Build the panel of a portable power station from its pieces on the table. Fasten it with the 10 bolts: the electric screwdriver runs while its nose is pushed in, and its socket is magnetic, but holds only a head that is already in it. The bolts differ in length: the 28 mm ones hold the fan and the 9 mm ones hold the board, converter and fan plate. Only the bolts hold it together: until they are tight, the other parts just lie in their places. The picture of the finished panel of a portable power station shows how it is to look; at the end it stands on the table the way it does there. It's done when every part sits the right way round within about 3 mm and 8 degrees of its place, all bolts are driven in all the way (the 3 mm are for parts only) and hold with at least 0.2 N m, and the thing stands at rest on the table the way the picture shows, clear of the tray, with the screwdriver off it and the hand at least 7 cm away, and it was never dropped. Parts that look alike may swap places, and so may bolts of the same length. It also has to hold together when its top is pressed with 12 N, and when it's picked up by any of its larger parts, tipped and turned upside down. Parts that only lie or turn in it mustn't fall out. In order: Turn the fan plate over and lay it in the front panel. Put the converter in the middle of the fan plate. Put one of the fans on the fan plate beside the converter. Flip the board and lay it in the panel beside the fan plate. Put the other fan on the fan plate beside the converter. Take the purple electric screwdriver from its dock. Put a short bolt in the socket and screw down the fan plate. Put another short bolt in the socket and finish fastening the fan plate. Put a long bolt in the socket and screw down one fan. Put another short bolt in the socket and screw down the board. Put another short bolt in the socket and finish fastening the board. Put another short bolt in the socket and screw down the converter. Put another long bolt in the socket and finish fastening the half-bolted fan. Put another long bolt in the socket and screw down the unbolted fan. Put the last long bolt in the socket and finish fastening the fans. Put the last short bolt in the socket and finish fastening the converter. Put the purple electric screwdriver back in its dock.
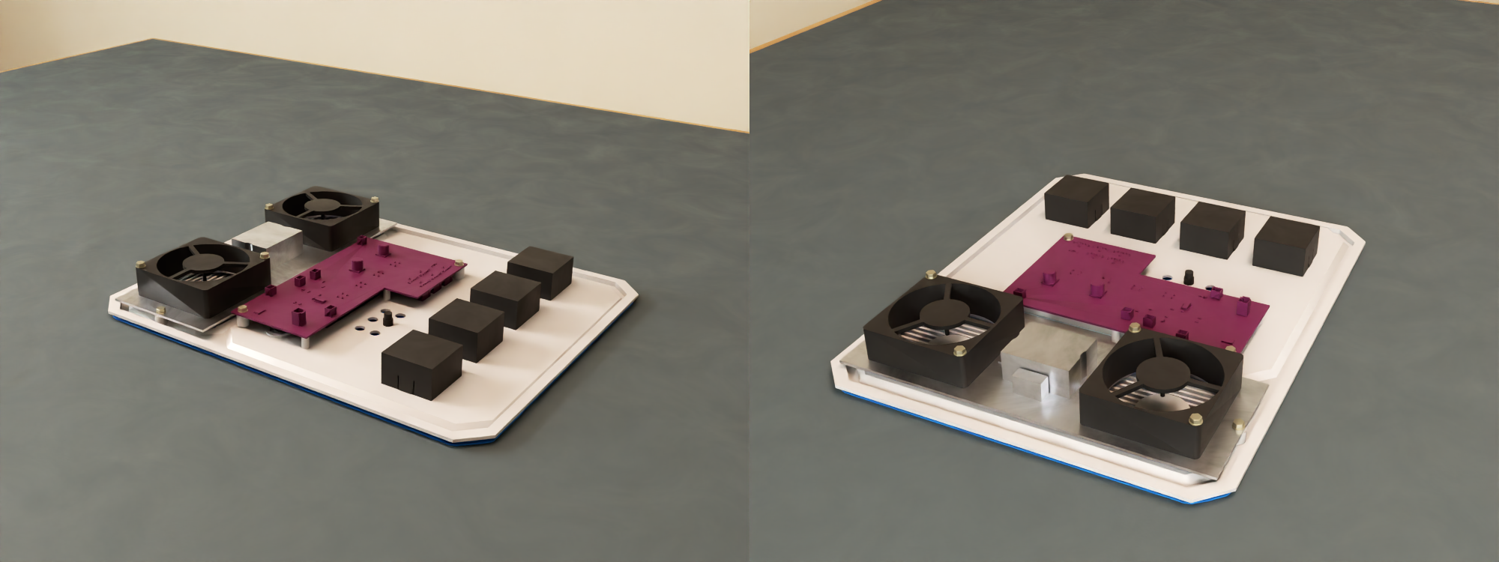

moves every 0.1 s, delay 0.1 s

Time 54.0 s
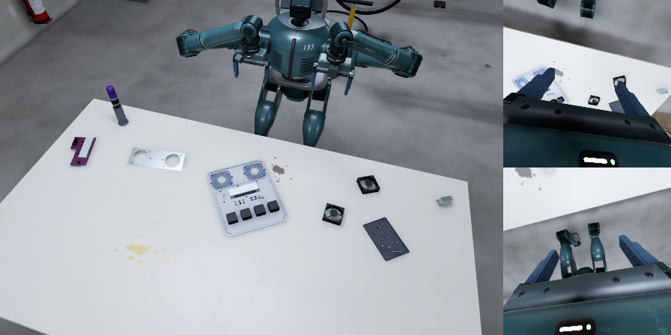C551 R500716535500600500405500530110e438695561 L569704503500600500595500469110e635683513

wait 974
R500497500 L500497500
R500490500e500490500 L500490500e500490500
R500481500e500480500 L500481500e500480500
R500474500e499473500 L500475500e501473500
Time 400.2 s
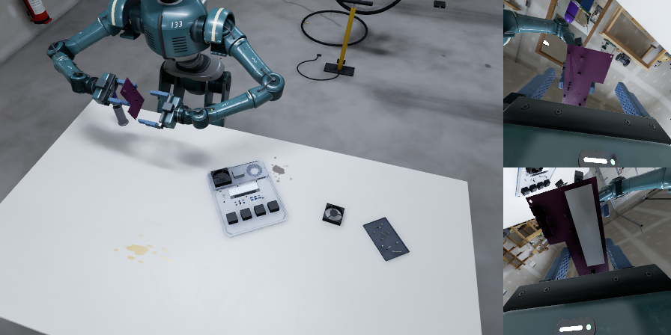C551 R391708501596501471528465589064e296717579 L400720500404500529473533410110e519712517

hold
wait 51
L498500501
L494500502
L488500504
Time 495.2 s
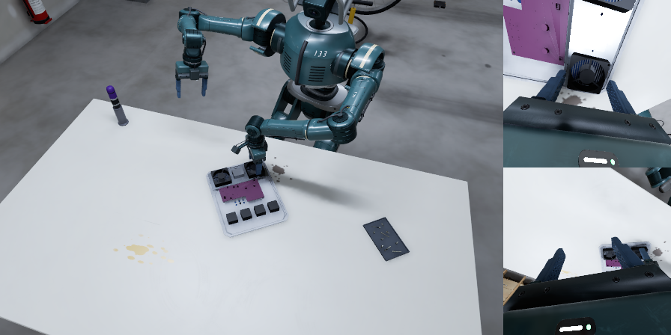C551 R441719513486597481592519533085e436688595 L503772470500600499470501595075e570695447

L500479500
L500488500
hold
hold
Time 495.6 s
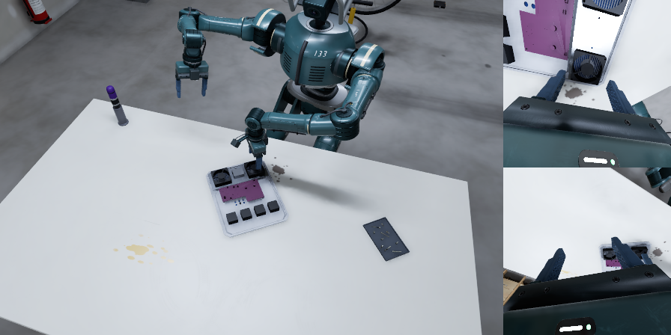C551 R441719513486597481592519533085e436688595 L503765470500600499470501595075e571691446

hold
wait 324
R498500501500503500500
R495500502499507499476
R490501503498513498500
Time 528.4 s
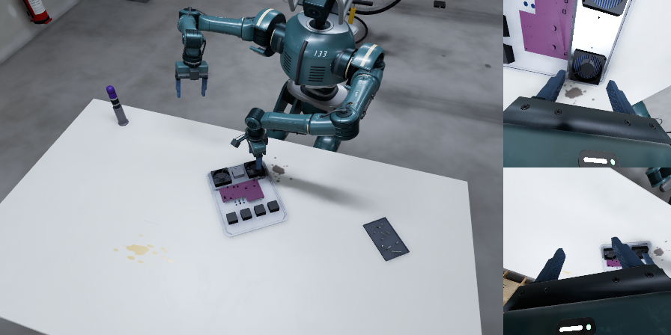C551 R441719513486597481593519531085e436688595 L503765471500600499470501595075e571691446

R485501504496520496500
R480501506495526495500
R476501507495530495500
R475501507495531495500
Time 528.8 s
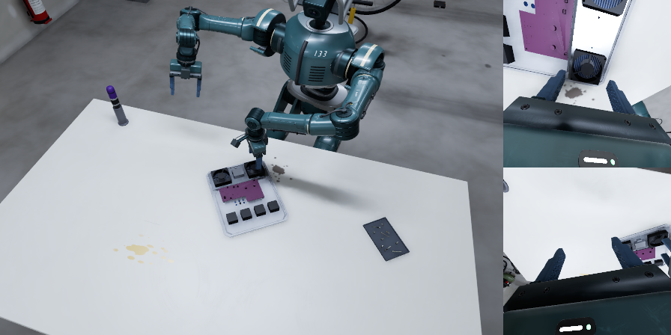C551 R434720516486597480599514500083e436689598 L503765471500600499470501595075e571691446

R476501506494531495500
R476502507494532495500
R475502508494532494500
R476501507494531494500
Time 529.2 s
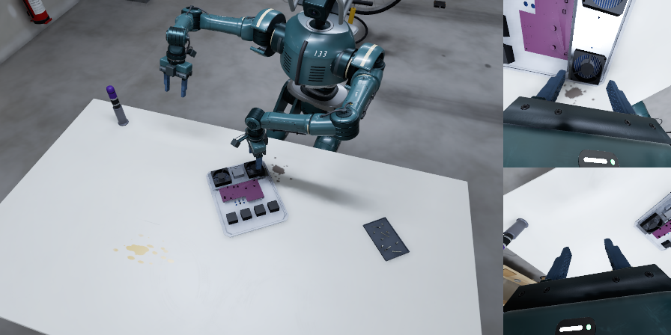C551 R424720519484597479589505455061e437690601 L503765471500600499470501595075e571691446

R476501507493531495500
R476501507493532495500
R476501507493532494500
R475501507493531494500
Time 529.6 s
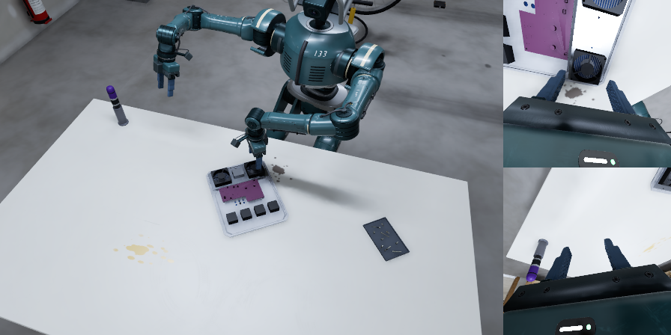C551 R414721522482596478560493420061e438691604 L503765471500600499470501595075e571691446

R475501508493531494500
R476501508493531494500e501497504
R476502508493532494500
R476502507493531494500
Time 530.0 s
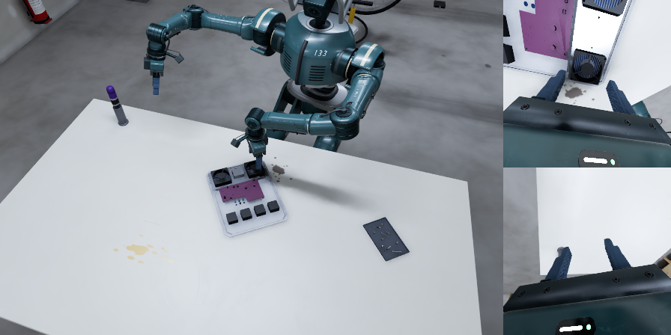C551 R404721525480595476518480404061e438691606 L503765471500600499470501595075e571690446

R475503507493531493500
R476502506492531493500
R477502506492531494500
R476501507492531494500
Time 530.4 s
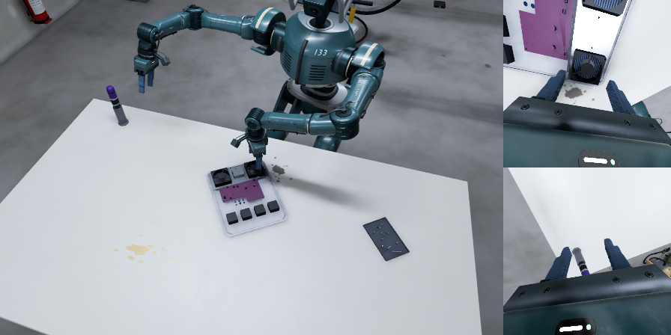C551 R394723528479595475472470409061e438691606 L503765471500600499470501595075e571690446

R476501508492531494500
R475501508492531493500
R476501507492530493500
R476501507492531493500
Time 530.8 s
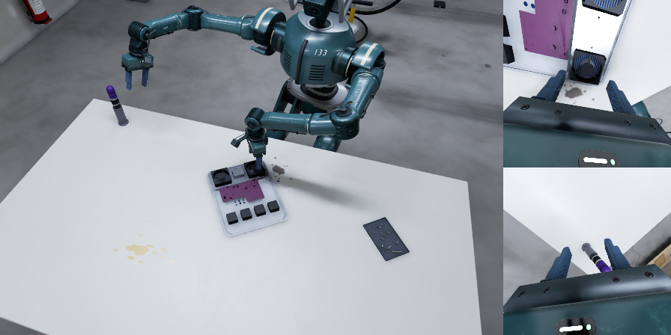C551 R384723532477594474433465434061e438692605 L503765471500600499470501595075e571690446

R476501507491531494500
R476501507491531494500
R476502507491530493500
R476502507491530493500e498497491
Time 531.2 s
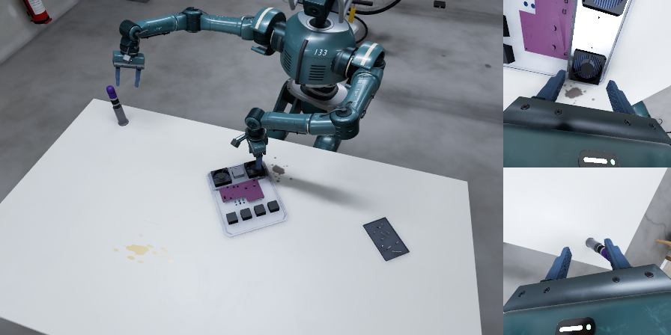C551 R374724534474593474409467474061e437692602 L503765471500600499470501595075e571690446

R475502507491531493500
R475501507491531493500 L500500500
R475502508490531493500
R476500507490530493500
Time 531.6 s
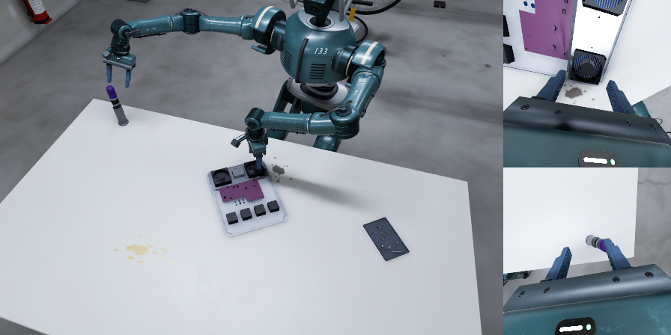C551 R364724537472592473405477521061e436691598 L503765471500600499470501595075e571689446

R477500507490529493500
R477503506491528493500
R479507506492527493500
R484514505494521495500
